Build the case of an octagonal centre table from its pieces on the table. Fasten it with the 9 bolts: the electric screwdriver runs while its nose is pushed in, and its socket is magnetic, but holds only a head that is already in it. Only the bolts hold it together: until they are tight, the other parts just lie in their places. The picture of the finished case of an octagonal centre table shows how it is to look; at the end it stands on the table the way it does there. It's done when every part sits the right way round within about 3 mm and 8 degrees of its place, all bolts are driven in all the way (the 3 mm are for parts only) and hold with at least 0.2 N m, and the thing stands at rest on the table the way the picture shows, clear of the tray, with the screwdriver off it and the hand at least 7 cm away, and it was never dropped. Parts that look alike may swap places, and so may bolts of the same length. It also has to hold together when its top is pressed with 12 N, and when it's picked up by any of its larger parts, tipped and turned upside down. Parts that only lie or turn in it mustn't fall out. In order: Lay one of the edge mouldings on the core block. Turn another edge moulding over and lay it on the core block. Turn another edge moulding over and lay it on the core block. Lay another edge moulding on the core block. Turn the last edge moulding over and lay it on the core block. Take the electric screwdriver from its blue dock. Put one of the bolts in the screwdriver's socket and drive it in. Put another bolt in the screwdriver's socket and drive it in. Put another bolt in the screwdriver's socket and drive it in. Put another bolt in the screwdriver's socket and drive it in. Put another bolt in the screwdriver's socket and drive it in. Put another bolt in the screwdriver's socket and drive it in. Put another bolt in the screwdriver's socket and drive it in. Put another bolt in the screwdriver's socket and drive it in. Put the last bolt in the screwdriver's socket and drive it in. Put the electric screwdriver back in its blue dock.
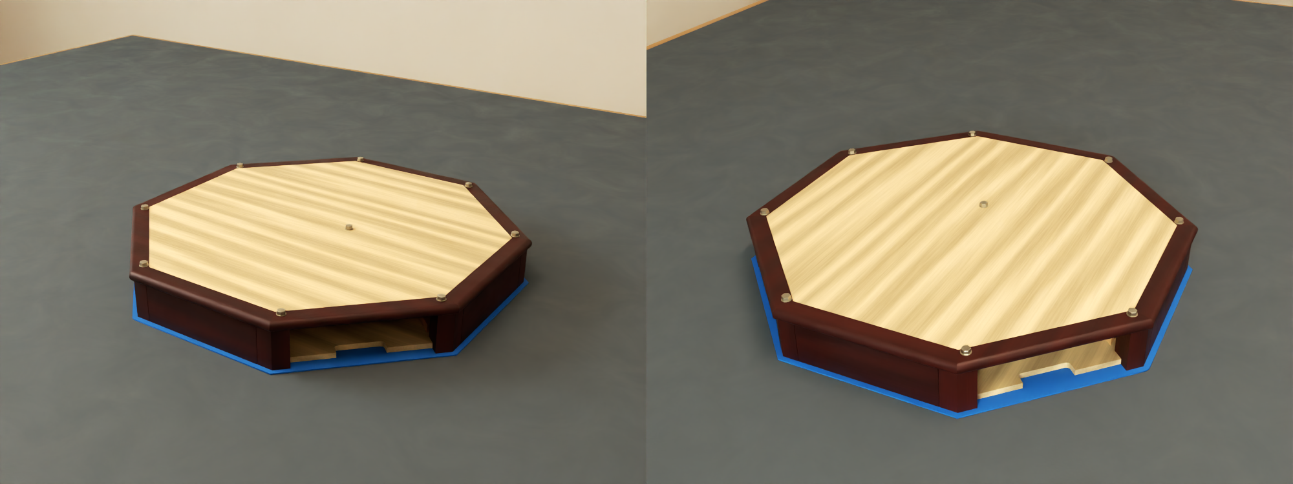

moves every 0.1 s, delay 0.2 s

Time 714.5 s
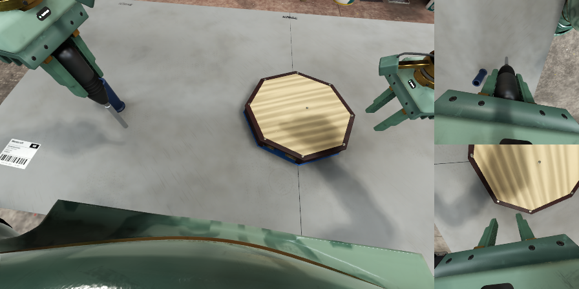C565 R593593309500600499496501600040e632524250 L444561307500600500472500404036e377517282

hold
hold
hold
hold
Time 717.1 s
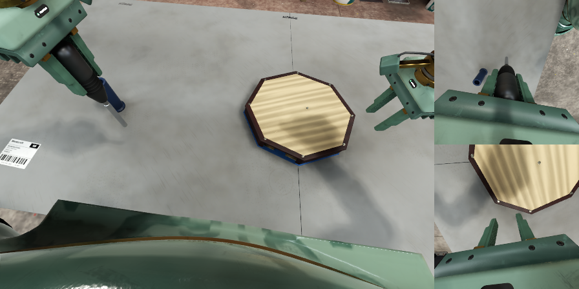C565 R593592309500600499496501600040e632523249 L443560308500600500472500404036e376517282

R500491500 L477481529
L476480532
L474484534
L472491537
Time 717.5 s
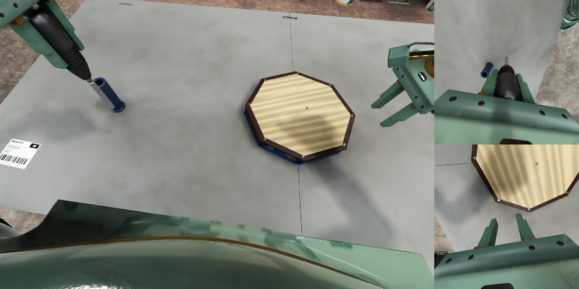C565 R593588309500600499496501600040e632522249 L434553320500600499472499404036e376515280

L471498537
L471503536
L475507531
R500499499 L481509524
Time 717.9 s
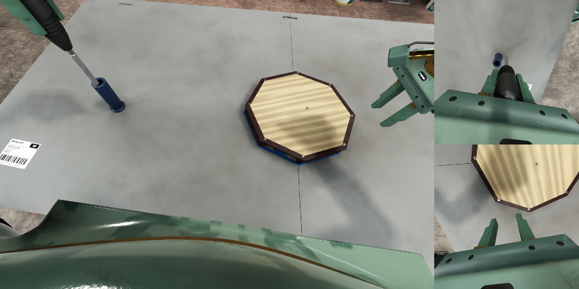C565 R593588309500600499496501600040e632522249 L421552335500600499472499404036e377514281

L489509515
L495507506
L499503501
hold
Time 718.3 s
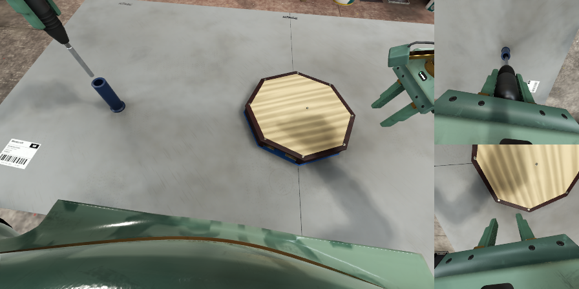C565 R593588309500600499496501600040e632522249 L416556343500600500472499404036e378515283

hold
L500499499
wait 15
L500500499
L500502500
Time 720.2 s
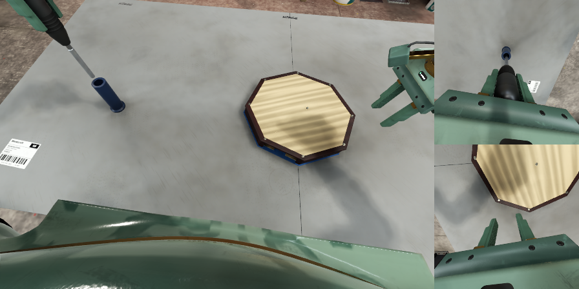C565 R593588309500600499496501600040e632522249 L416556343500600500472500404036e378515283

L500508500501500499500
L500514500
L500522499
L501529499
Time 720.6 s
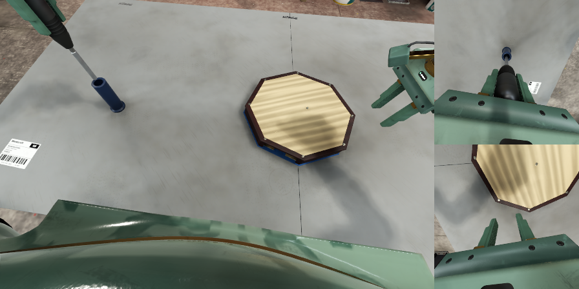C565 R593588309500600499496501600040e632522249 L416560343500600501472501404036e377517283

L501533499
L500533499
L499530499
L499526499
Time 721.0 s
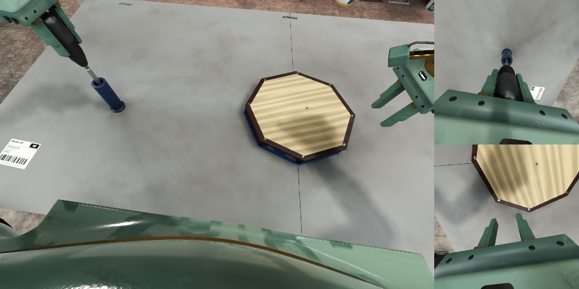C565 R593588309500600499496501600040e632522249 L416574343500600501472501404036e375523282

L500521499
L500517499
L500512499
L500507499
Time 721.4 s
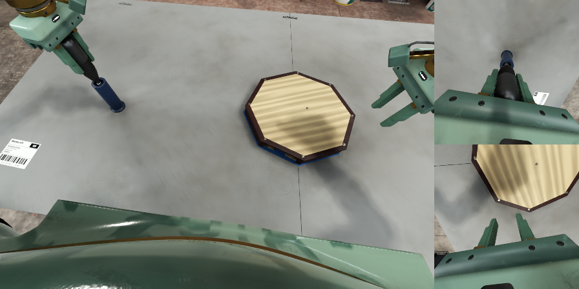C565 R593588309500600499496501600040e632522249 L416584343500600500472501404036e375526282

L500504499
L500502499
L500501499
hold
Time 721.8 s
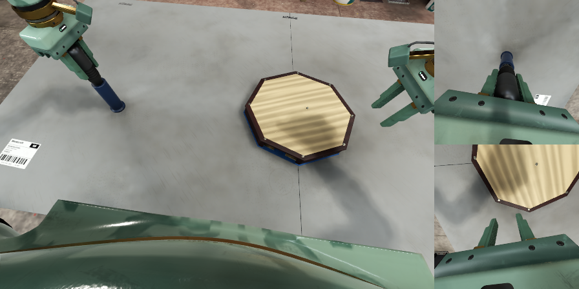C565 R593588309500600499496501600040e632522249 L416588343500600501472501404036e375528283

hold
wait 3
L500500500500500500526
hold
hold
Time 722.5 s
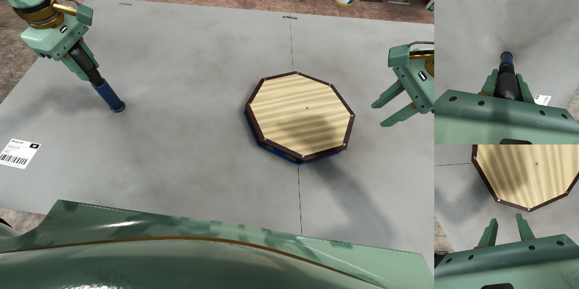C565 R593588309500600499496501600040e632522249 L416588343501600501472501404048e375528283

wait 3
L500498499
L500495499
L499487499
L500473499
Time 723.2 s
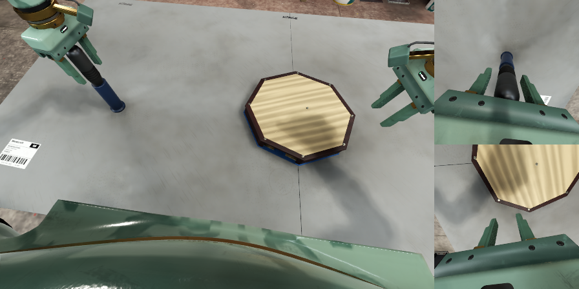C565 R593588309500600499496501600040e632522249 L416588343501600501472501404062e375528283

L500461500
L500456500
L499458500e504481501
L499465499
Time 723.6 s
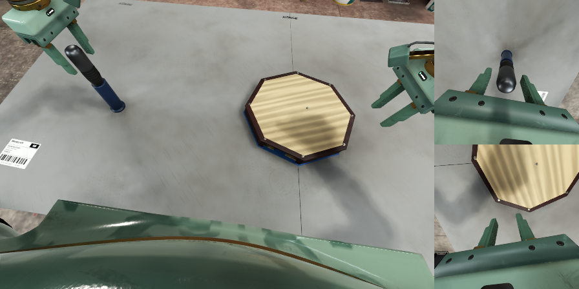C565 R593588309500600499496501600040e632522249 L416575343501600501472501404062e375523282

L500474499
L500488499
L501496500
hold
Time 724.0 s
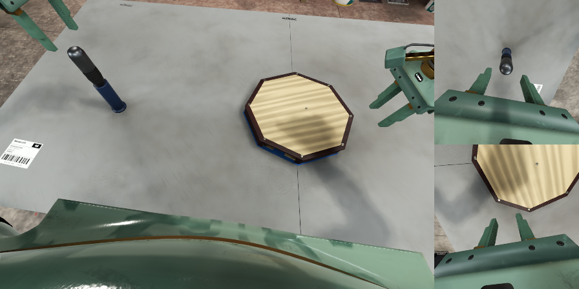C565 R593589310500600499496501600040e632523250 L416563343501600501472501404062e376519283

hold
hold
hold
hold
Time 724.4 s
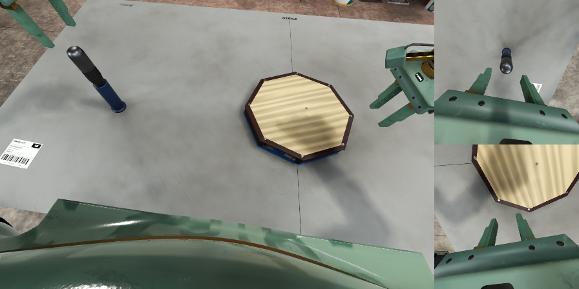C565 R593589310500600499496501600040e632523250 L416563343501600501472501404062e376519283

hold
hold
hold
hold
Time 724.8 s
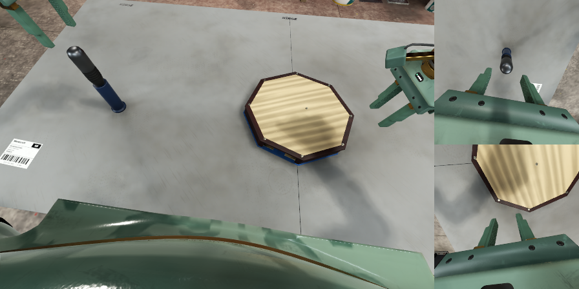C565 R593589310500600499496501600040e632523250 L416563343501600501472501404062e376519283

hold
hold
hold
hold
